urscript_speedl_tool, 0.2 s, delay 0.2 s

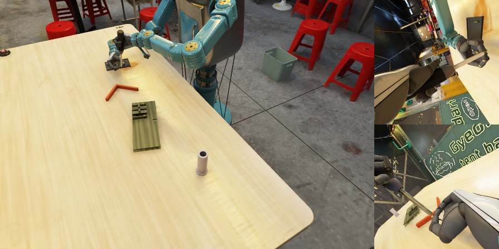R -371 770 1226, 75 19 -63, -64 3 -76, 0, tips 18 39 106, 19 51 108, 7 45 63. L -389 612 1175, -90 33 -29, 37 20 -91, 0, tips 67 -95 78, 21 -31 73, 5 -29 63. Base. Camera 833, 0 71 71, 100 -1 0

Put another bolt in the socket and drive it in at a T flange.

speedl(in_tool([0.000, 0.000, 0.000, 0.00, 0.00, 0.00]), a=5) # right
rq_move(255) # right
set_thumb([0.000, 0.000, 0.000]) # right
set_index([0.000, 0.000, 0.000]) # right
set_middle([0.000, 0.000, 0.000]) # right
speedl(in_tool([0.000, 0.000, 0.000, 0.00, 0.00, 0.00]), a=5) # left
rq_move(255) # left
set_thumb([0.000, 0.000, 0.000]) # left
set_index([0.000, 0.000, 0.000]) # left
set_middle([0.000, 0.000, 0.000]) # left
set_base([0.000, 0.000, 0.00])
